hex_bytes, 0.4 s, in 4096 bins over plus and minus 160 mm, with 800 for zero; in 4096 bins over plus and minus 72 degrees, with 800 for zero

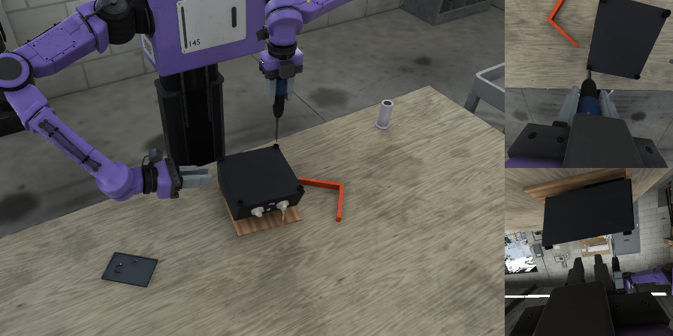R -112 768 797, 92 22 32, -33 0 94, 20. L 73 636 952, 0 100 0, -94 0 -33, 34. Base. Camera 919, 1 68 73, 100 -1 0

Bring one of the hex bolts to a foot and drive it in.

800800800800800800C848037FF88C800800800FFF800800800
